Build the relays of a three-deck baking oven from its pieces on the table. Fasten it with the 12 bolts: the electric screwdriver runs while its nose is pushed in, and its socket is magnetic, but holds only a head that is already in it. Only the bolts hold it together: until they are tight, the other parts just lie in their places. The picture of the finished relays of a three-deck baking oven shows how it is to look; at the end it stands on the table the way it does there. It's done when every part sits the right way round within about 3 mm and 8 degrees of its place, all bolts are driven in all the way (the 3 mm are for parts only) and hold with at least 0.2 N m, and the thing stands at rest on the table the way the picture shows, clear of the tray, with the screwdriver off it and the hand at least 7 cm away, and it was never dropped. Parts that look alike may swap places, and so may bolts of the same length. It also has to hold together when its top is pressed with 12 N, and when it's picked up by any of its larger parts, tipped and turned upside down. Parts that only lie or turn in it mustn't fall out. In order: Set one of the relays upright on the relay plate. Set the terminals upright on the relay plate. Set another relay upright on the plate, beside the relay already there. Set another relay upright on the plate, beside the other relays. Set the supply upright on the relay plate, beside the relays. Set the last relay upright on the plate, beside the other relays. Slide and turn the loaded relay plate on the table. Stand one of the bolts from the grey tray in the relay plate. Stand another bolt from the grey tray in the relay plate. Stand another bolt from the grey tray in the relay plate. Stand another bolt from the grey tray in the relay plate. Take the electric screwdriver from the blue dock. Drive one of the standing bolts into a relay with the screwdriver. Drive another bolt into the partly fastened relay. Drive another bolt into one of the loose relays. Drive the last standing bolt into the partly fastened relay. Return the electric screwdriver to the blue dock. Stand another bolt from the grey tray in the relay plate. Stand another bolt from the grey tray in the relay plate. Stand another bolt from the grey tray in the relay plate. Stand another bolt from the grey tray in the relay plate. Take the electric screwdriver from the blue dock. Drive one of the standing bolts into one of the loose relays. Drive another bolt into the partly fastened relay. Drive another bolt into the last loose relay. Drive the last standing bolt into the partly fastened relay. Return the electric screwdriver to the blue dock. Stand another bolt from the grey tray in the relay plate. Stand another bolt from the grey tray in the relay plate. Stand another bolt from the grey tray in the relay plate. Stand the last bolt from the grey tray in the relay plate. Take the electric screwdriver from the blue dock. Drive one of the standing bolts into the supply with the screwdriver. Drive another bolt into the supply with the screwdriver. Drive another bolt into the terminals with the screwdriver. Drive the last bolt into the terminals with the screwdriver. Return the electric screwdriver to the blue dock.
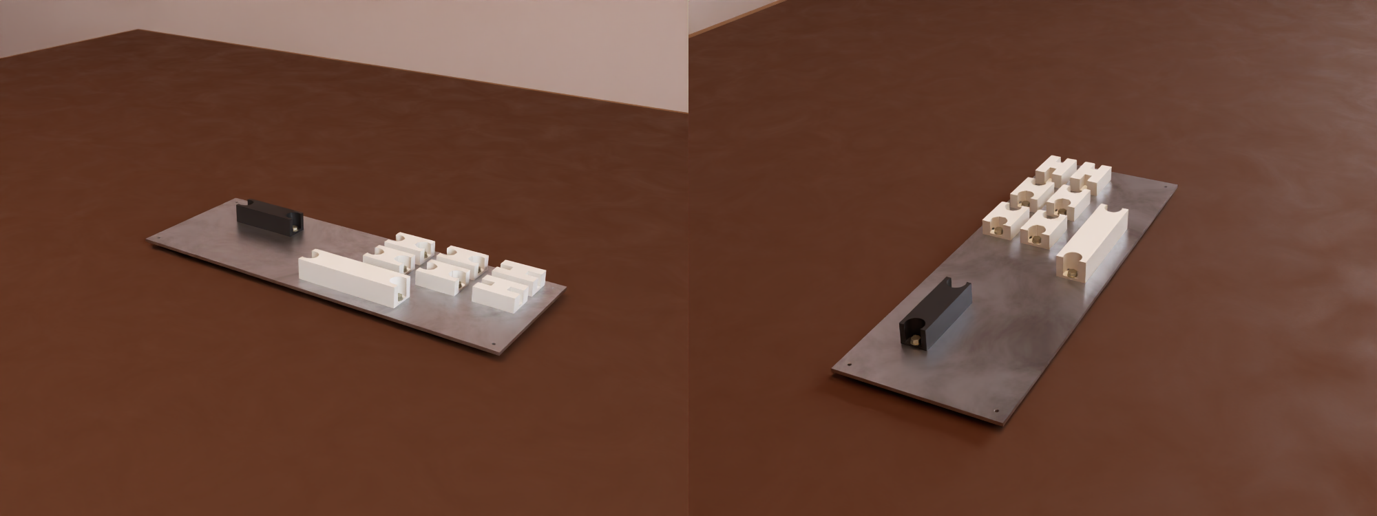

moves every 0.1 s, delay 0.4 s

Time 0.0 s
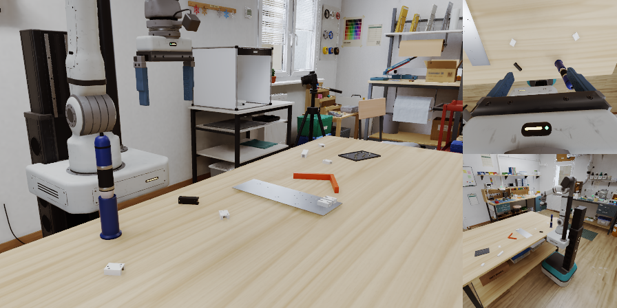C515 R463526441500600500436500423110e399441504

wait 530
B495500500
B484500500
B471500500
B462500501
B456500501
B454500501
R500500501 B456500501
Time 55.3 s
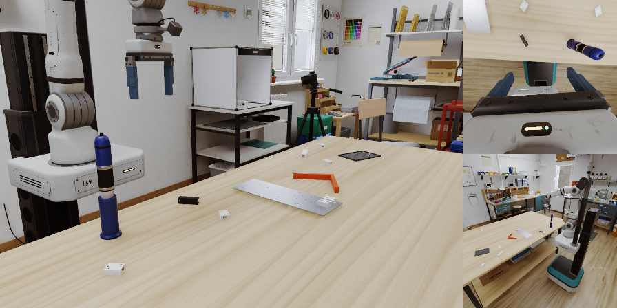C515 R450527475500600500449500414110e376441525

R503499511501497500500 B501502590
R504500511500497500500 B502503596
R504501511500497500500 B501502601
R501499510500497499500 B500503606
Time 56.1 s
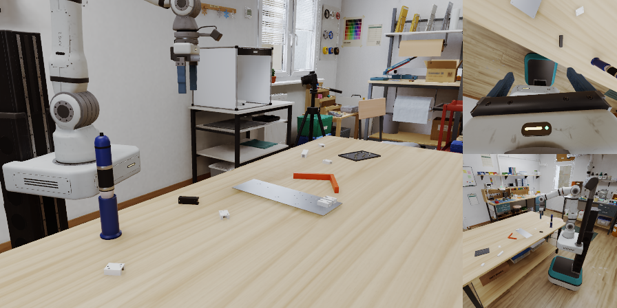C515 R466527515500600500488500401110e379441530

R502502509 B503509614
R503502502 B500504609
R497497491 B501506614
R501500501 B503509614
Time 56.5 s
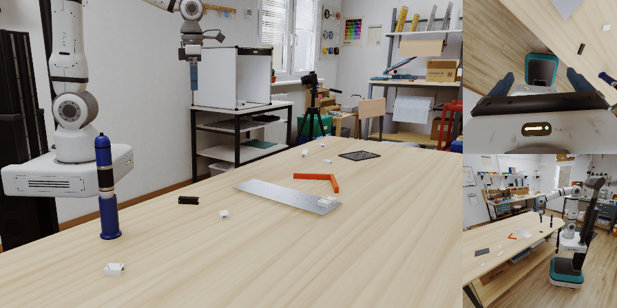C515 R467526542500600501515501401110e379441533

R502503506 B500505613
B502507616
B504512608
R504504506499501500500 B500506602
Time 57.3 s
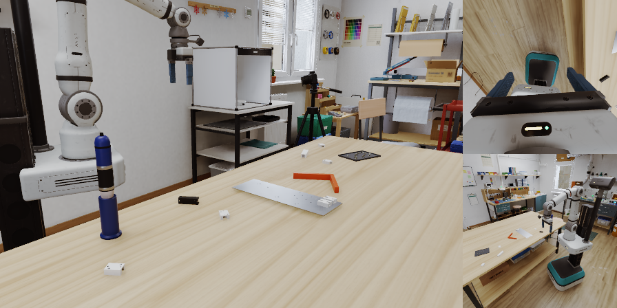C515 R449527601499600500564500423110e378441544

R500496495 B500512598
B498510594
R505500494500502501500 B496507593
B499512591
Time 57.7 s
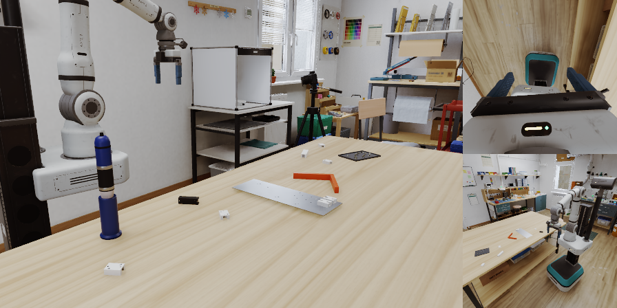C515 R431527618500600499581500441110e376441547

B498512589
R503500499 B497509589
R505496492501501500500 B500513585
R500502505 B500513580
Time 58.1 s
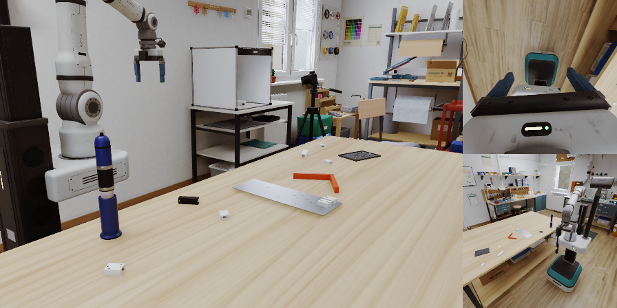C515 R412526629500600501592501460110e374441550

R505501499500502500500 B499510578
R508497493 B502513576
R503501502500502500500 B503514568
R507502501500502500500 B502511561
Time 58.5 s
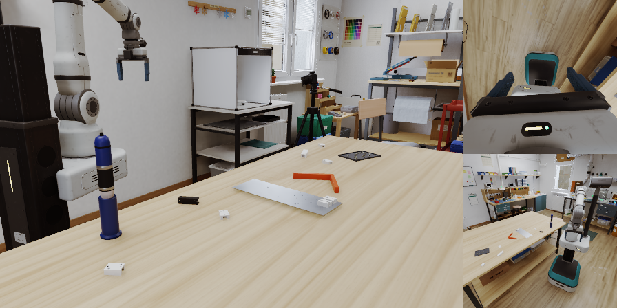C515 R392526638500600500598500478110e370441552

R514498494501502500500 B503512557
R508500501500503500500 B504514550
R509501503499503500500 B503512544
R514498497500503500500 B503512538
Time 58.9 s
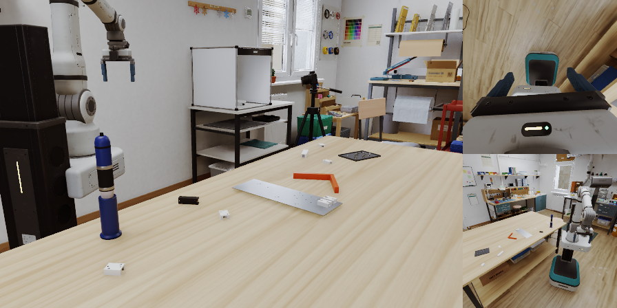C515 R376527642500600499600500492110e368441553

R511500499500503500500 B503513530
R510501500500503500500 B502512526
R511500499500503500500 B503513520
R510500500500503500500
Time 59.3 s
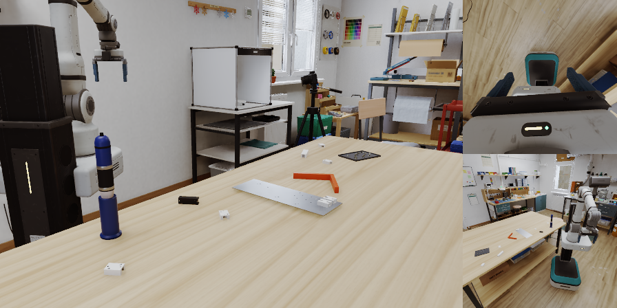C515 R369526642499600500600501500110e366441553

R512500500500503500500 B498513501
R517500498500504500500 B491513487
R521499496500506499500 B482513473
R523500497500506499500 B473512461
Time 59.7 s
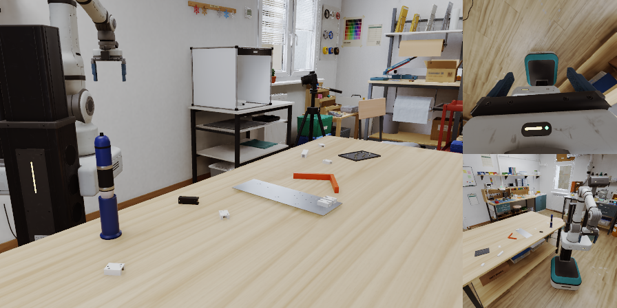C515 R368526642499600500600501501110e365441554

R524500496500506500500 B465512448
R525499493501506500500 B458512436
R524499492500506500500 B454511427
R522500492500505499500 B452510420
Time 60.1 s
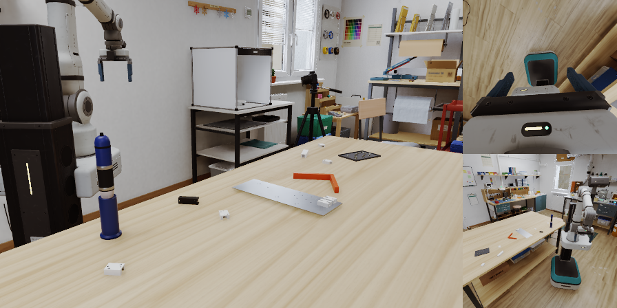C515 R378526638500600500600500491110e365441550

R518500493500504499500 B451510417
R511500494 B452510417
R504499496500501500500 B456509419
R500501502 B461508427
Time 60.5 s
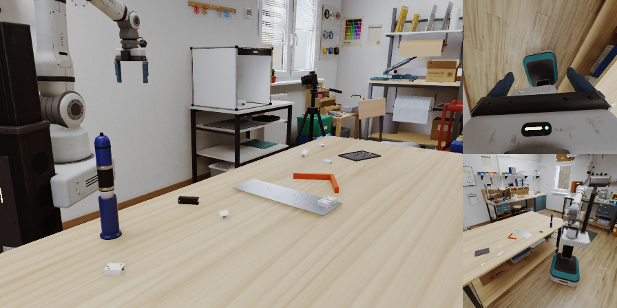C515 R401526614499600500594501466110e365441532

R494501507500498500500 B466511441
R481499512500496499500 B475510457
R481500518500494500500 B486509472
R481502522500493501500 B494512493
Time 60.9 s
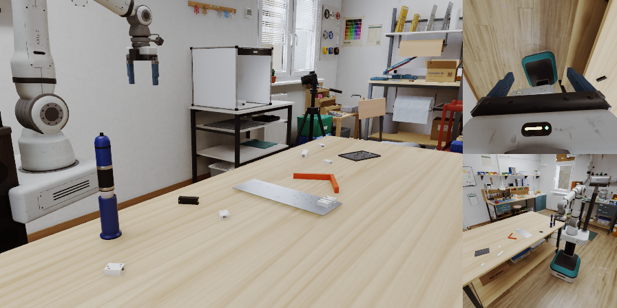C515 R419526579500600500582500443110e362441512

R473499523500492500500 B504513503
R479500517500494500500 B516513504
R490501510500496500500 B529512497
R501501502500500500500 B538510487
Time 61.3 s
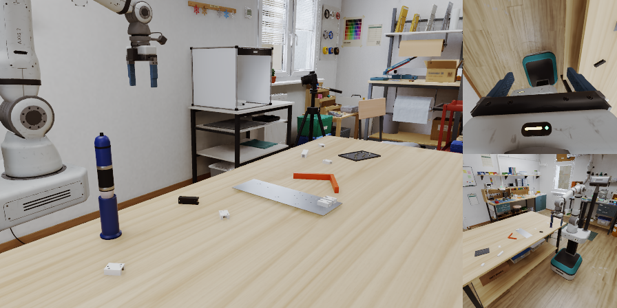C515 R422527562500600501576501435110e358441499

R510501496500502501500 B543508483
R509500494500502501500 B544508483
R505500496500501500500 B541507482
R503500497 B533507482
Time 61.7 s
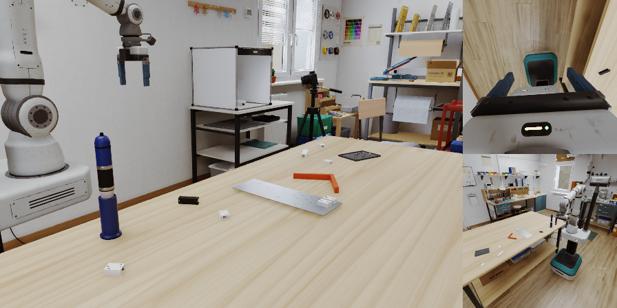C515 R412526576500600500583500445110e360441504

R502499497 B522507481
R501499497500501500500
hold
R499499499500500500500
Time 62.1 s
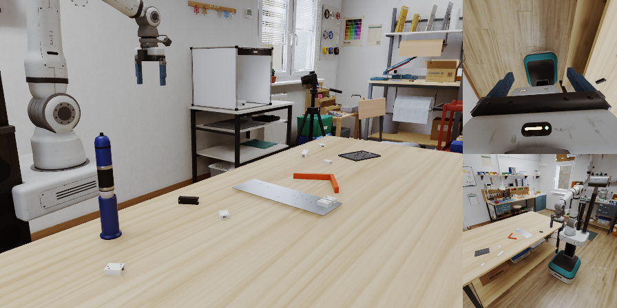C515 R425527589499600500582501443110e369441518

R498500503500498500500
R496501505
R495500503
R497499501500499500500
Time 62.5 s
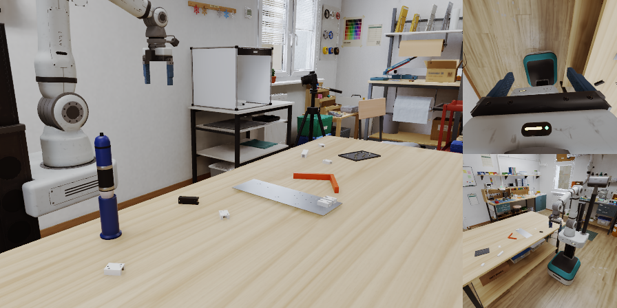C515 R429526591499600500581501441110e372441523

R499500501
R499500501
hold
R500500500 B500500500
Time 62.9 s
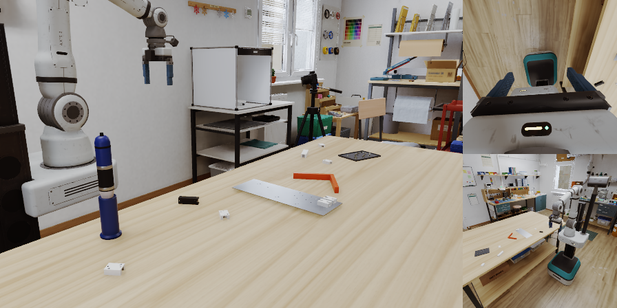C515 R429527592500600500581501442110e373441523

hold
hold
R500503500
R500510500e500510500
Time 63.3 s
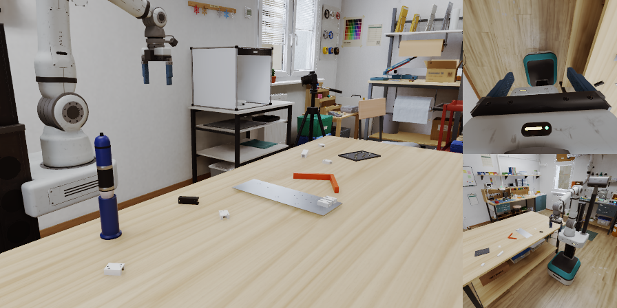C515 R428526592499600500582501443110e373441523

R500518500e500520499
R500524500e499527499
R500527500e499529499
R500531500e500533500
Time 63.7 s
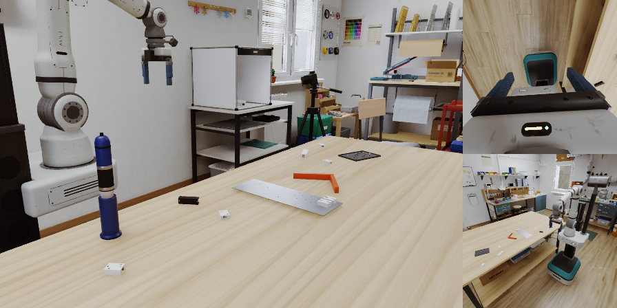C515 R428527592499600500582501443110e373441523

R500533500e499538499
R500534500e499542498
R500532500e498544497
R500528500e497545497
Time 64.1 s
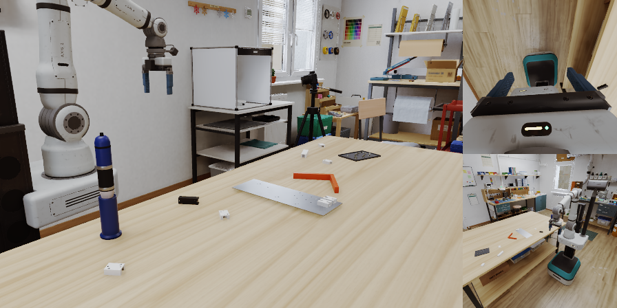C515 R428537592499600500582501443110e373450523

R500522500e497542496
R501516500e496537496
R501508500e497528496
R500502500e497518497
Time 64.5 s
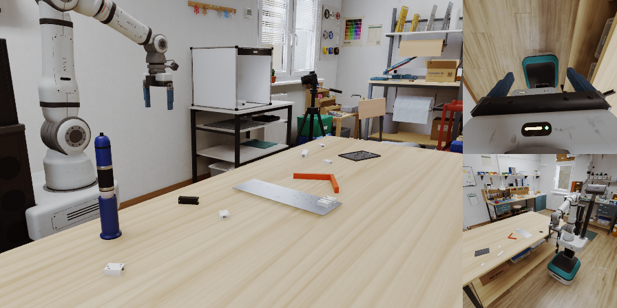C515 R428551592500600501582501443110e374460524

hold
hold
hold
hold
